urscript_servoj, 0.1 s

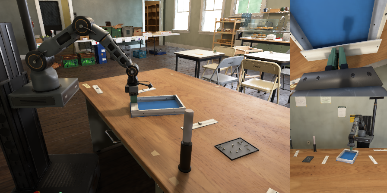R joints 1 51 90 0 40 -6, 563 -11 58, 0 0 -100, 8 -100 0, 7. Torso joints 510. Base. Camera 612 -1064 514, 2 93 -38, 100 -3 -2
servoj([0.0232, 0.8840, 1.5758, 0.0040, 0.6919, -0.1050])
rq_move(237)
set_torso([0.510])
set_base([0.000, 0.000, 0.0000])

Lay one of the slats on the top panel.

servoj([0.0219, 0.8896, 1.5727, 0.0040, 0.6893, -0.1037])
rq_move(255)
